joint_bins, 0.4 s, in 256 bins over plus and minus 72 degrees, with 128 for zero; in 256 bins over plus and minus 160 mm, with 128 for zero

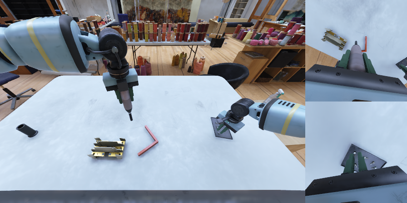R joints 102 62 -105 91 85 -66 90, 485 -411 40, 0 1 -100, 86 51 0, 12. L joints 134 28 -103 99 -72 85 -94, 485 111 301, 0 0 -100, 32 -95 0, 36. Torso joints 443. Base. Head 0 45. Camera 175 0 597, 71 0 -71, 0 -100 0

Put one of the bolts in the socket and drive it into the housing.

125 128 128 125 128 131 127 28 128 128 128 128 128 128 128 1 128 128 128 128 128 128
